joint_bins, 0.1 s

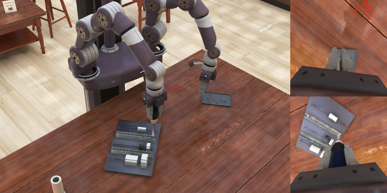R joints -18 21 20 92 0 47 18, 449 -61 172, 0 0 -100, 0 100 0, 33. L joints 32 2 59 93 18 32 -10, 326 311 62, 1 -19 -98, -61 78 -15, 13. Torso joints 644. Base. Camera 1397 -709 1218, -65 41 -64, 53 85 1

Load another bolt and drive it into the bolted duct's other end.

128 128 128 128 128 128 128 1 129 129 129 126 123 125 118 31 128 128 128 128
